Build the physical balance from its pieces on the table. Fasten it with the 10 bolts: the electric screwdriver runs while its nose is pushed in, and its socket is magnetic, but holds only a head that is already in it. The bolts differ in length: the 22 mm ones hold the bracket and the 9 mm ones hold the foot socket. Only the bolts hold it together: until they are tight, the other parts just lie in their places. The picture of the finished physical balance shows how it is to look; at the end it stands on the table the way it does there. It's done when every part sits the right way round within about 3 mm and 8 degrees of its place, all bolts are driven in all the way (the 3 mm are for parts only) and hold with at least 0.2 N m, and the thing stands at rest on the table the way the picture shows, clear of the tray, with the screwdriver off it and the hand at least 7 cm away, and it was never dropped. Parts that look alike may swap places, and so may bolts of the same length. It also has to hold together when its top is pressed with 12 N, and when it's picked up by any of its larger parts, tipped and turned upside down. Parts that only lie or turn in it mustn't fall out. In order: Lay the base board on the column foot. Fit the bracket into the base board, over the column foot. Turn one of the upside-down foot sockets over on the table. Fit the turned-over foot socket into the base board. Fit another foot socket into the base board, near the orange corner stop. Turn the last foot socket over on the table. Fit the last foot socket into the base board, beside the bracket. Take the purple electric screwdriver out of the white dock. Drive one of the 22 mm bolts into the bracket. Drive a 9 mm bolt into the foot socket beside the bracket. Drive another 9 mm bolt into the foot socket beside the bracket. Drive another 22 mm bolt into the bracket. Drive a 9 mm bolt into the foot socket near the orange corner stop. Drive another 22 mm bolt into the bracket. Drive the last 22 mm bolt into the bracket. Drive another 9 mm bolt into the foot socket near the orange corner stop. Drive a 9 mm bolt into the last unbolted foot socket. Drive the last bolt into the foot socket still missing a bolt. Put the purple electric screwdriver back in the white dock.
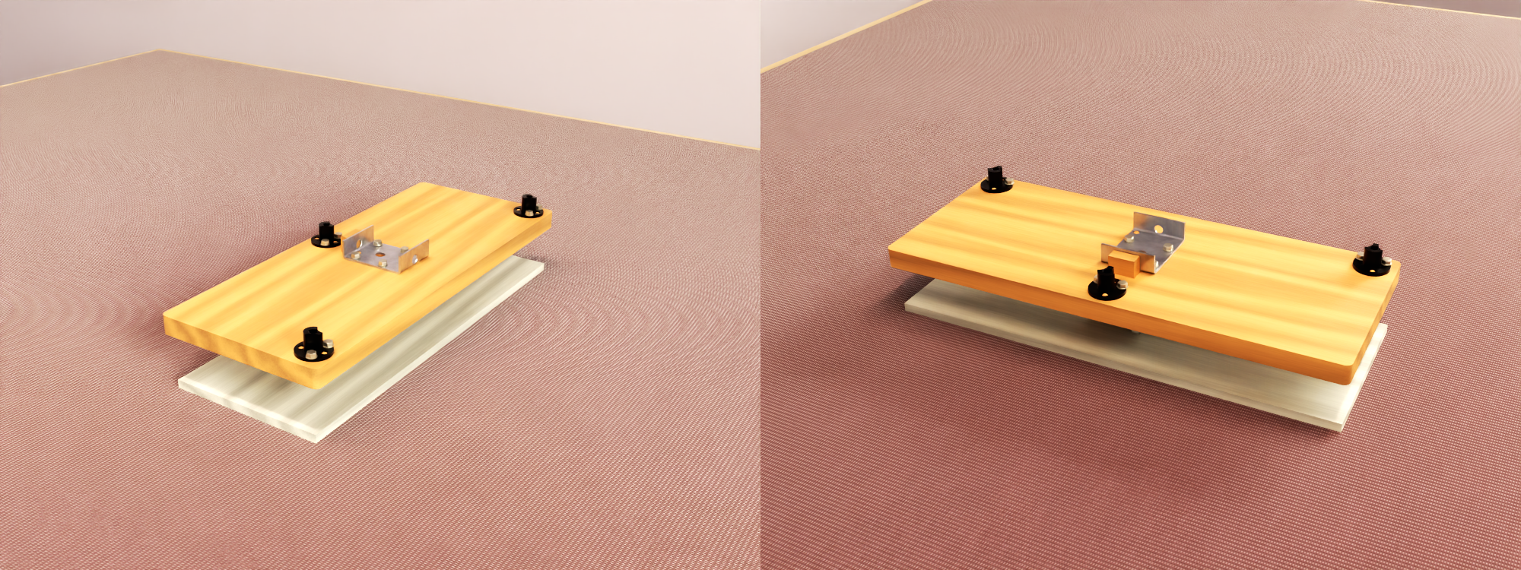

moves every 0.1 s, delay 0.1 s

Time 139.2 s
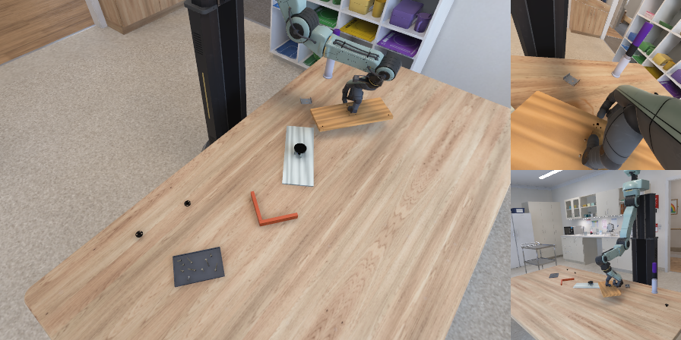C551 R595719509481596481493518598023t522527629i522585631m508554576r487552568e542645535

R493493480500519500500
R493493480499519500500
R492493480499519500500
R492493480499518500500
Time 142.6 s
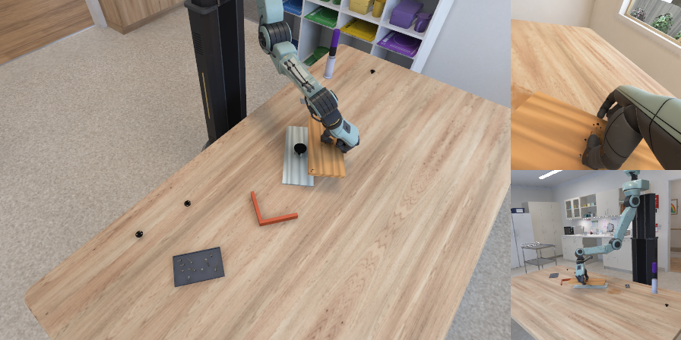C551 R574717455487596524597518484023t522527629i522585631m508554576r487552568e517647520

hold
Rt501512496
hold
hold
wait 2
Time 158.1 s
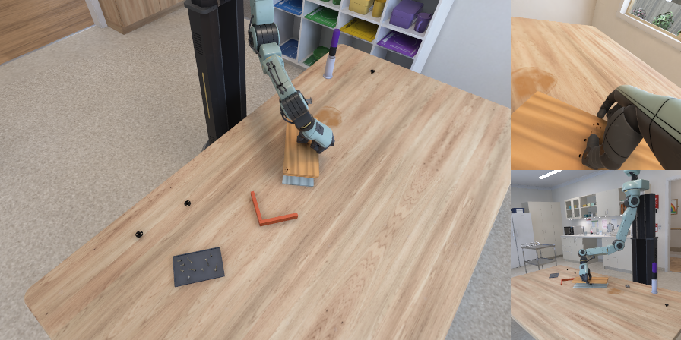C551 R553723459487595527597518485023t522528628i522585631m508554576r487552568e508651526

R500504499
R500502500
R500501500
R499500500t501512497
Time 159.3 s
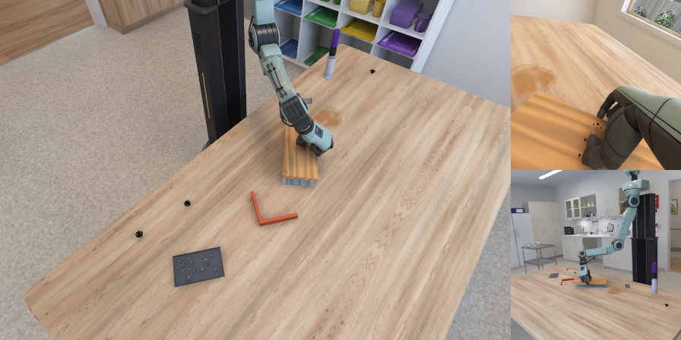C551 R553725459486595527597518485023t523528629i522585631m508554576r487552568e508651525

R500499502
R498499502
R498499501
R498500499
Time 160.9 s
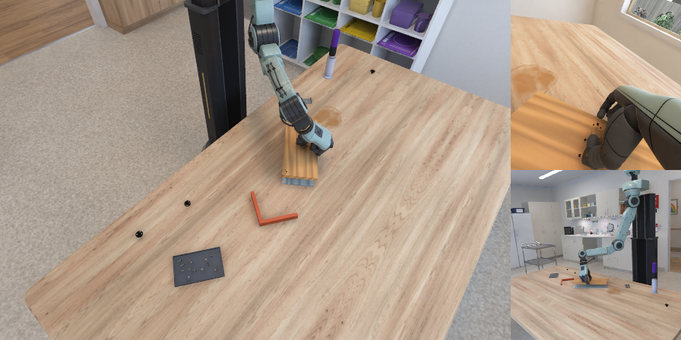C551 R553724459487595527597518485023t523528629i522585631m508554576r487552568e508651526

hold
hold
R500500500500500500500t500509497i502489496
Rt500503499i501496499
Rt500499500i500501500
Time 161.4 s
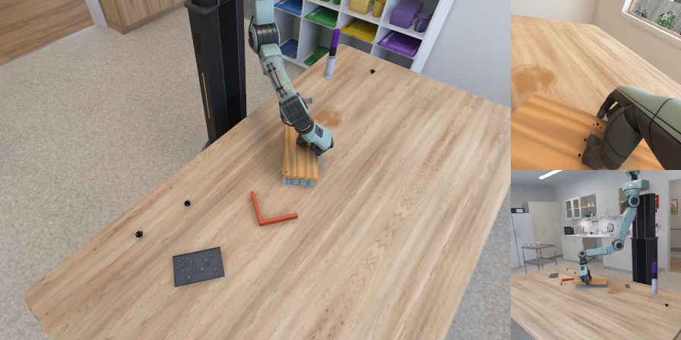C551 R553725459487595526597518485023t522528629i522585631m508554576r487552568e508651526

hold
Rt500499500i500501500
Rt500499500i500501500
Rt500497500i500503500
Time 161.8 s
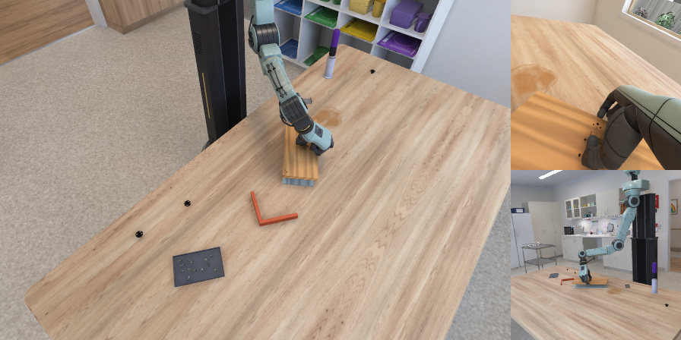C551 R553724459486595527597518485025t522526629i522587631m508554576r487552568e508651526

Rt498495502i499505501m500499504r500498503
Rt498494503i499504501m500499507r500499506
Rt499498502i499502501m500500507r500499506
Rm500500507r500499507
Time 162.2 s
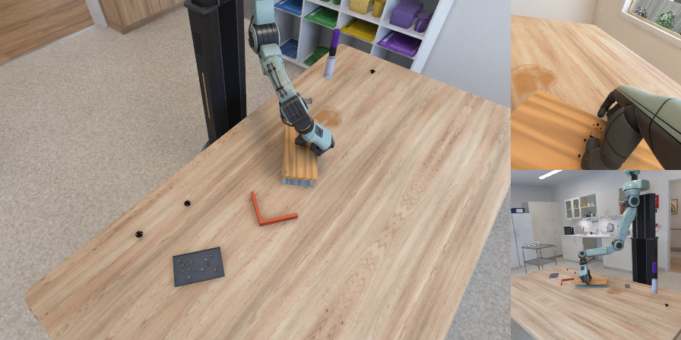C551 R553724459486595527597518485031t521521631i521591632m508553581r487551572e508651525

Rt500499500m500500507r500498505
Rt500499500i500499500r500498505
hold
Rm500500501
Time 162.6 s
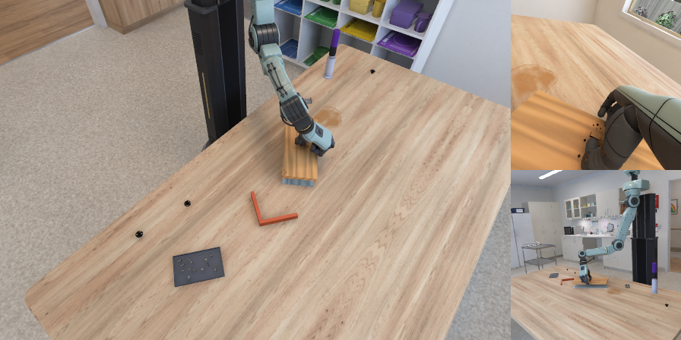C551 R553724459486595527597518485031t522521630i521591632m508553589r487548579e508651525

hold
R500499501
R499493501
R499488499
R500487497t500501500
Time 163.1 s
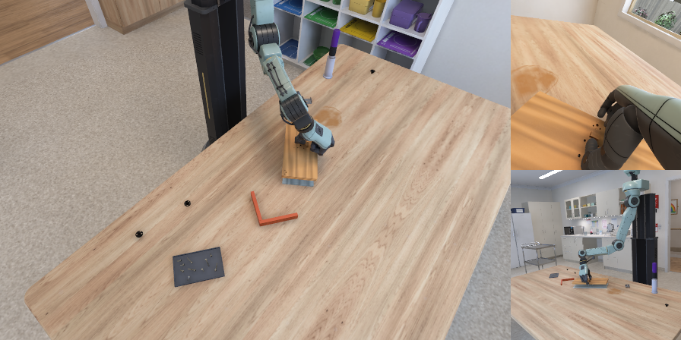C551 R553721459486595526597518485032t521521631i521591632m508553589r487548580e508651526

R500487493
R498488488
R497490487
R498495492
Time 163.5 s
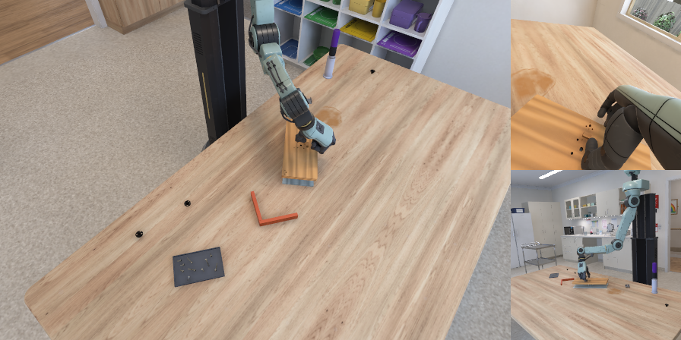C551 R552716455486595526597518485030t521522631i521591632m508553589r487548580e508650522

hold
hold
R500499501
hold
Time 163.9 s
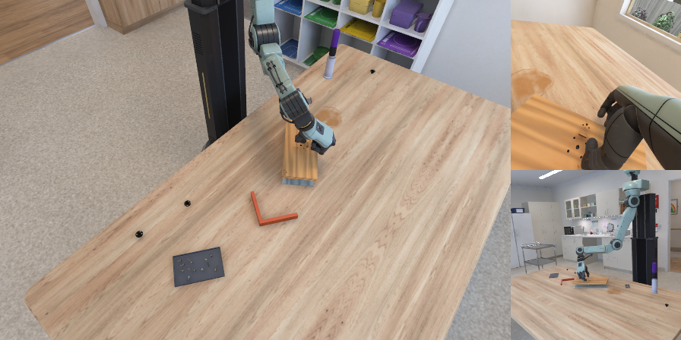C551 R552716454486595527597518485030t521522631i521591632m508553589r487548580e508650522

R500500500
hold
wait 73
R499505502
R498511504
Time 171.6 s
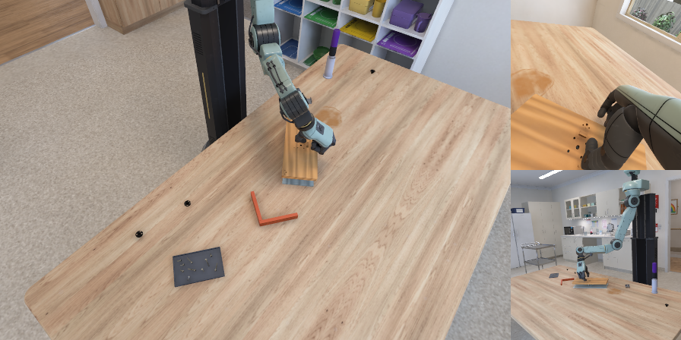C551 R552716454486595526597518485030t521522631i521591632m508553589r487548580e508650522

R497515505
R497515506
R498510505
hold
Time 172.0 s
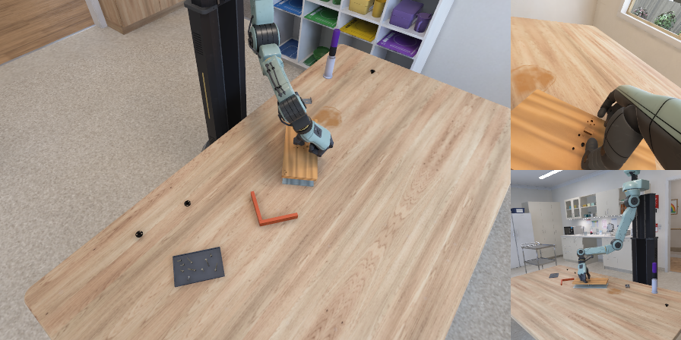C551 R551722457486595527597518485030t521522631i521590632m508553589r487548580e507650524

hold
hold
Ri500501500
hold
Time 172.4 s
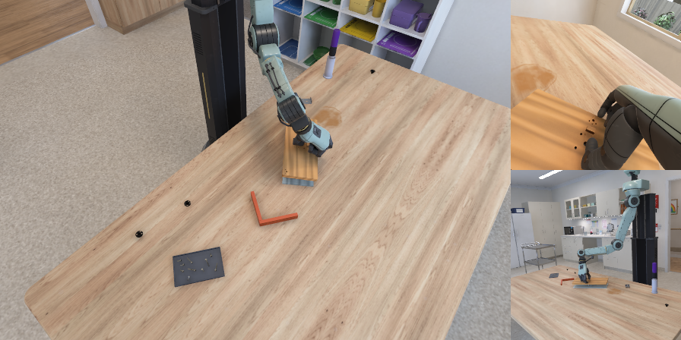C551 R551722457487595526597518485030t521522631i522590632m508553589r487548580e507651524

R499503501
R498504501
R498504502
R499503501i500500501
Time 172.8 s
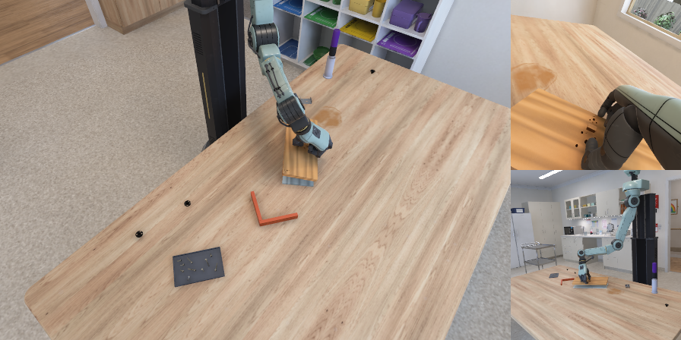C551 R550723457487596526597518485031t521522631i522591631m508553589r487548580e507651524

R499503501
R499504502
R499505502t500499500
R500500500500500500500
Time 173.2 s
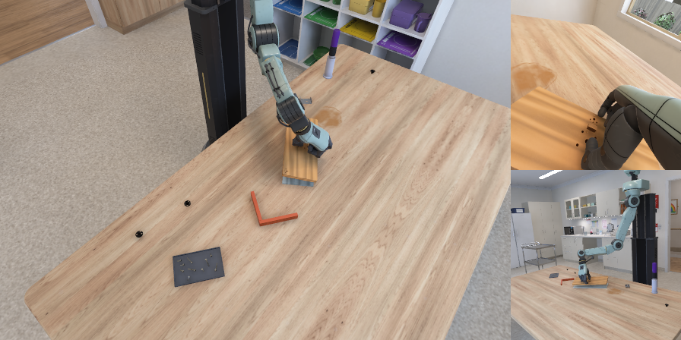C551 R550723457487596526597517485031t522522630i522592632m508553589r487548580e507651524

R500500501i500499501
hold
hold
hold
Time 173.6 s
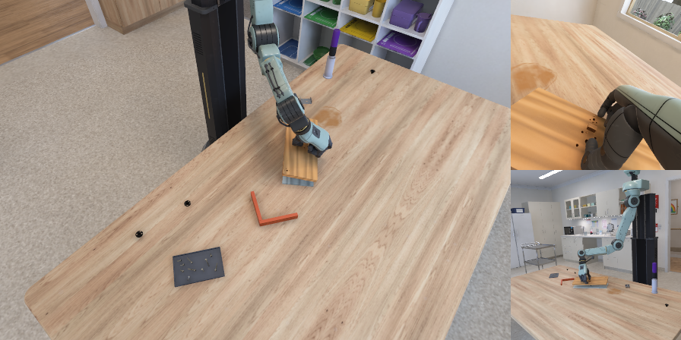C551 R550723457487596526597517485031t522521630i522591632m508553589r487548580e507651524

hold
hold
hold
hold
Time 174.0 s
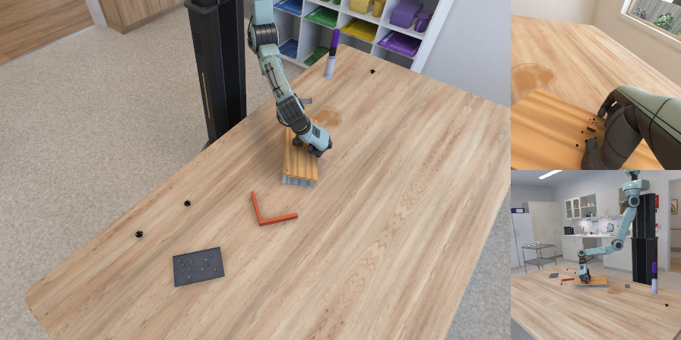C551 R550723457487596526597517485031t522521630i522591632m508553589r487548580e507651524

hold
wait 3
Ri499499500
hold
hold
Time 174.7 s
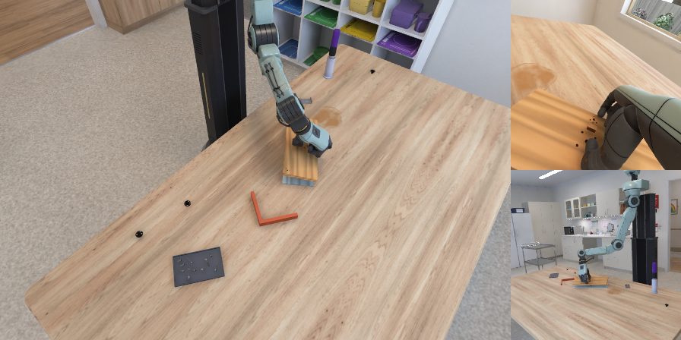C551 R550723457487596526597517485031t522521630i521591632m508553589r487548580e507651524

hold
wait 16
Ri500500501
hold
hold
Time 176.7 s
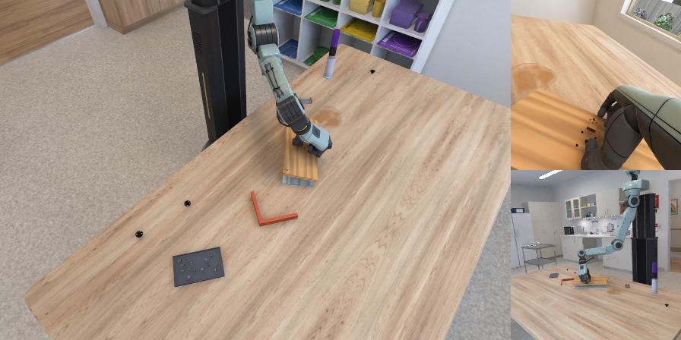C551 R550723457487596526597517485031t522521630i521591632m508553589r487548580e507651524

hold
hold
Rt500501500
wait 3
Rt499500500i499500500
hold
hold
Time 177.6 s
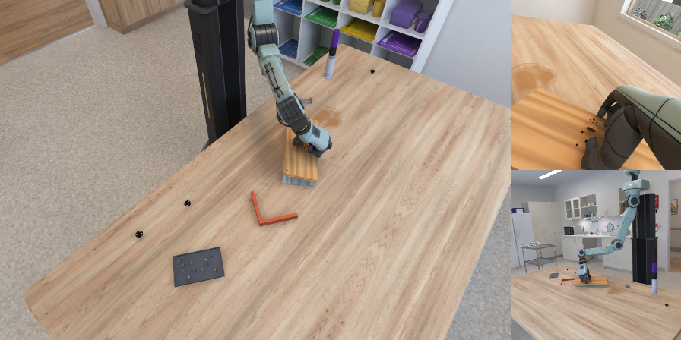C551 R550723457487596526597517485030t521522630i521591632m508553589r487548580e507651524

hold
R499500501t500499500
R499499501
R499498501
hold
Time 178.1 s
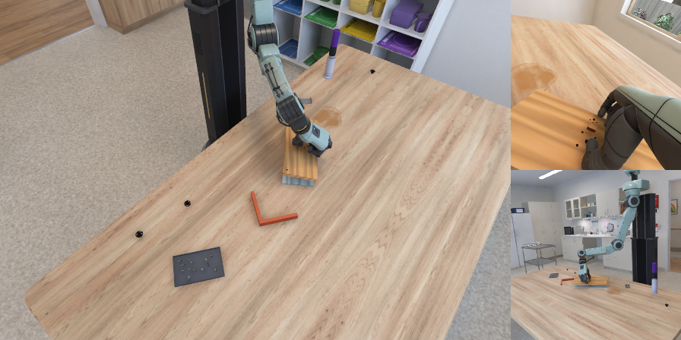C551 R550723457487596526597517485031t521521630i521591632m508553589r487548580e507651525

hold
hold
Ri500499500
hold
